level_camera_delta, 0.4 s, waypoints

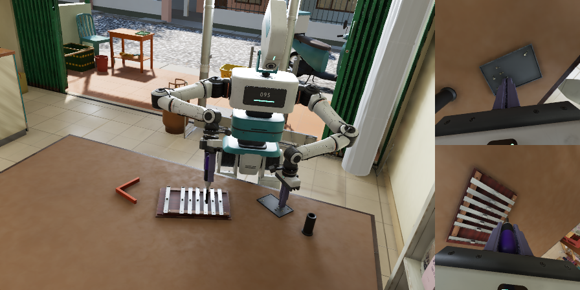R 33 778 1186, 2 92 -39, 39 -37 -84, 30. L 383 928 1246, 0 100 0, -38 0 93, 2. Base. Camera 1703, 4 46 89, 100 -9 0

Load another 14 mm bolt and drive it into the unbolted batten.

R500499500500500500490 L500500500500500500502 B500500500
